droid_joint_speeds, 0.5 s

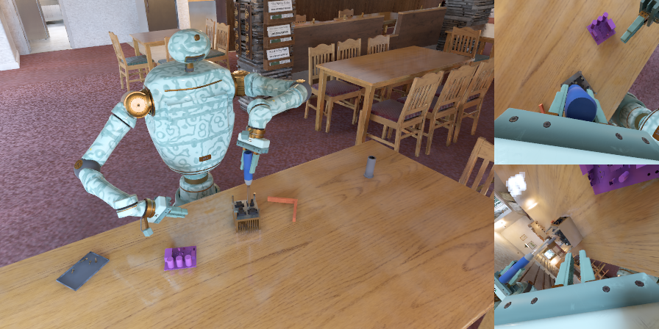R joints 22 52 -25 97 135 -81 60, 431 -218 125, 5 87 -49, -47 -41 -78, 13. L joints 102 27 -90 100 118 -85 28, 496 27 276, 12 -32 -94, -94 -35 0, 32. Torso joints 321. Base. Camera 1410 -492 930, -74 42 -52, 50 86 -2

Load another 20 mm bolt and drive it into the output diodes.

[-0.08, 0.06, 0.23, -0.06, -0.08, -0.47, -1.10, 0.88, -0.05, 0.01, -0.01, 0.01, -0.06, 0.04, -0.01, 1.00, -0.001, 0.000, 0.000, 0.000]
